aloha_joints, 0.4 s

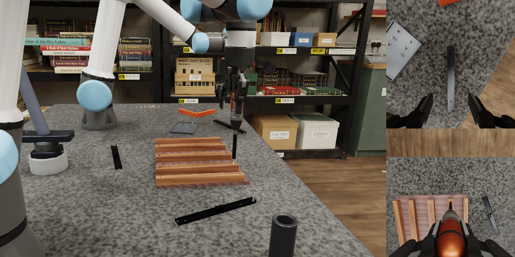R joints 24 14 96 110 90 24, 526 -67 200, 0 -1 -100, 0 -100 1, 34. L joints -9 15 111 125 90 -73, 602 367 105, 0 -1 -100, 90 44 -1, 63. Camera 337 -841 379, 9 95 -30, 100 -9 1
[-0.153, 0.261, 1.931, 2.187, 1.569, -1.270, 0.73, 0.417, 0.241, 1.683, 1.924, 1.569, 0.418, 0.40]

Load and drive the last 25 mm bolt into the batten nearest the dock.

[-0.153, 0.261, 1.931, 2.186, 1.569, -1.270, 0.73, 0.417, 0.250, 1.700, 1.951, 1.569, 0.418, 0.29]
